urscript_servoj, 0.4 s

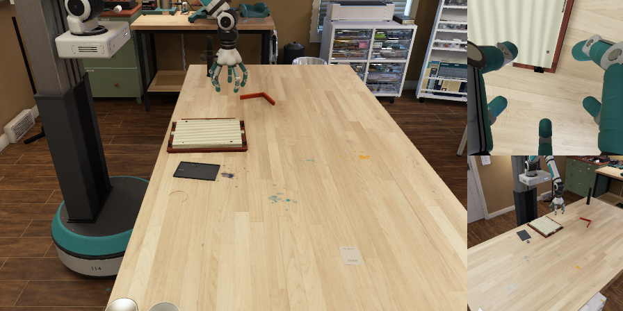R joints 10 43 94 0 43 -60, 626 -96 954, 0 0 -100, 64 77 0, 100, tips 0 -59 147, 55 -18 147, 34 47 147, -34 47 147, -55 -18 147. Torso joints 776. Base. Camera 685 -1567 1505, -2 86 -52, 100 3 0
servoj([0.1703, 0.7439, 1.6483, 0.0015, 0.7468, -1.0475])
rq_move(94)
set_thumb([0.000, -0.059, 0.147])
set_index([0.055, -0.018, 0.147])
set_middle([0.034, 0.047, 0.147])
set_ring([-0.034, 0.047, 0.147])
set_little([-0.055, -0.018, 0.147])
set_torso([0.776])
set_base([0.000, 0.000, 0.0000])

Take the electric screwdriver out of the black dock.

servoj([0.1105, 0.6967, 1.6885, 0.0039, 0.7616, -1.5372])
rq_move(93)
set_thumb([0.000, -0.058, 0.147])
set_index([0.056, -0.018, 0.147])
set_ring([-0.034, 0.048, 0.147])
set_base([0.000, 0.000, -0.0003])
